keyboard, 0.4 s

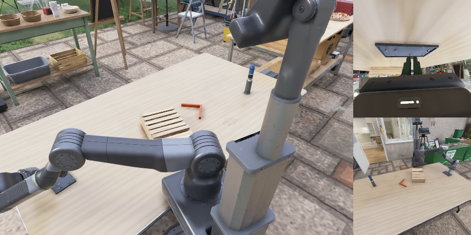R -561 847 682, 35 64 69, -89 0 45, 6. Base. Camera 1645, 0 61 79, 100 0 0

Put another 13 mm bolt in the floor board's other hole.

> d51 r41 w20 k9 q4 j4 x6
